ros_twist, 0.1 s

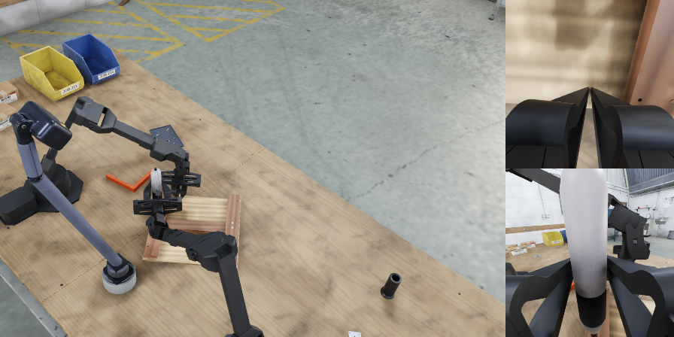R 242 101 187, 61 79 -1, 79 -61 1, 32. L 362 124 18, 0 0 -100, -67 75 1, 2. Camera -453 -778 1339, 59 43 -69, 66 -74 10

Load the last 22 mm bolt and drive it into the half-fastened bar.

right_twist: {linear: {x: 0.000, y: 0.000, z: 0.000}, angular: {x: 0.00, y: 0.00, z: 0.00}}
right_gripper: {position: 0.022}
left_twist: {linear: {x: 0.000, y: 0.000, z: 0.000}, angular: {x: 0.00, y: 0.00, z: 0.00}}
left_gripper: {position: 0.003}
